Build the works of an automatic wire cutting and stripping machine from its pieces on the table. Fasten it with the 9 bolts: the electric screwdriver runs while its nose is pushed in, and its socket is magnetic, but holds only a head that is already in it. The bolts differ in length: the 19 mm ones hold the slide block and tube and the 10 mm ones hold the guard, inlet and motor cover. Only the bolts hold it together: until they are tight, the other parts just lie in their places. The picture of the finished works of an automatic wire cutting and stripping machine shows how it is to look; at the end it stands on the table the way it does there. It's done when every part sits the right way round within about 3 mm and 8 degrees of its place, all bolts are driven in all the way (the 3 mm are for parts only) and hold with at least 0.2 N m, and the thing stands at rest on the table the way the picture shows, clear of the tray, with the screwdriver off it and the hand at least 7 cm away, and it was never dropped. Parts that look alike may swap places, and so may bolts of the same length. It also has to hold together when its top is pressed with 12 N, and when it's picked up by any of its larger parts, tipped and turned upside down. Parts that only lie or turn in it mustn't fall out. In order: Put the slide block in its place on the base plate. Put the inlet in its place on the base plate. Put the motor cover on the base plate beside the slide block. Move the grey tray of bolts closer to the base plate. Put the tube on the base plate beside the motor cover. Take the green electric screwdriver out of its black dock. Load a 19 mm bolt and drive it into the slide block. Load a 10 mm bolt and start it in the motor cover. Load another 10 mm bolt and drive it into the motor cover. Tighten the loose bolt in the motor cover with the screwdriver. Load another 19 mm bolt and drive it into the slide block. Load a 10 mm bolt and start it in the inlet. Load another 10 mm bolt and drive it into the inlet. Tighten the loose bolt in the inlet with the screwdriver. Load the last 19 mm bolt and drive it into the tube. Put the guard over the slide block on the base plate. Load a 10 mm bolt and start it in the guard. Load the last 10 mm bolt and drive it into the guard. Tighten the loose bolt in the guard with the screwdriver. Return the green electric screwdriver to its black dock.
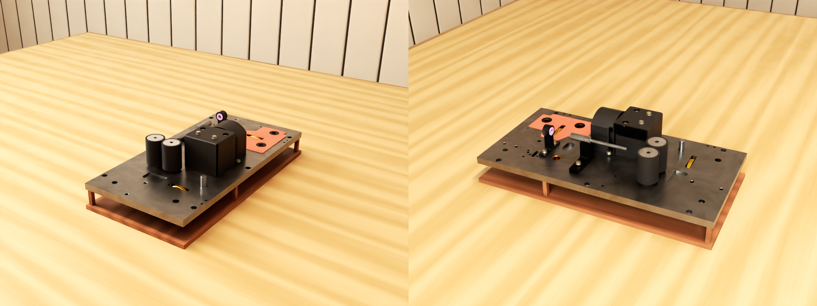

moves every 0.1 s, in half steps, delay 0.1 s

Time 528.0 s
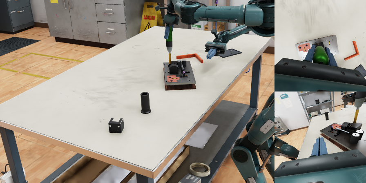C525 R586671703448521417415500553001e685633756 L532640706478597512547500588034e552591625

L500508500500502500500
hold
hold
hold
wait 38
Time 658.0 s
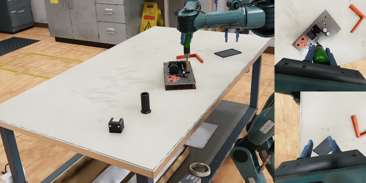C525 R630668756500600501401500512050e703599766 L555648697488597522585499552034e548596611

L499506502
hold
hold
L500506500
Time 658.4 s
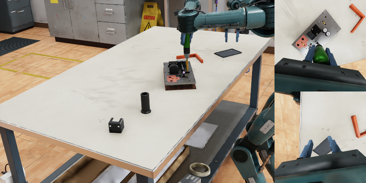C525 R630668756500600501401500512050e703599766 L555648697488597522585499552034e548596611

hold
hold
hold
hold
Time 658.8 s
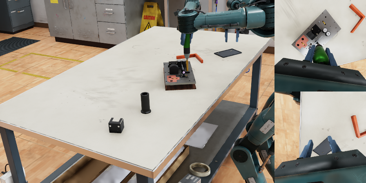C525 R630668756500600501401500512050e703599766 L555648697488597522585499552034e548596611

hold
hold
hold
hold
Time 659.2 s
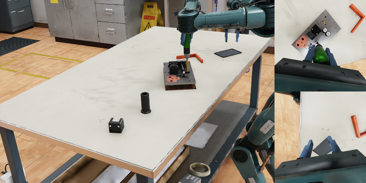C525 R630668756500600501401500512050e703599766 L555648697488597522585499552034e547597611

L500506500
hold
L500506500
L500506500
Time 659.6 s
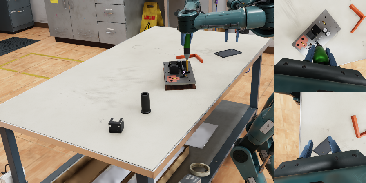C525 R630668756500600501401500512050e703599766 L555648697487597522585499552034e547597611

hold
hold
L499506502
L501506503
